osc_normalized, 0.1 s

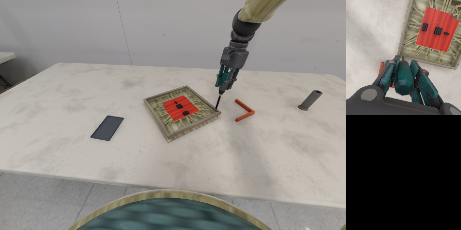R 666 -166 952, -4 5 -100, 83 55 0, 27. Base. Head 6 44. Camera 132 9 1258, 71 8 -70, 11 -99 0

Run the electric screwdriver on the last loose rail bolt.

[0.001, -0.001, -0.007, 0.000, 0.000, 0.000, 0.98, 0.000, 0.000, 0.000, 0.000, 0.000]
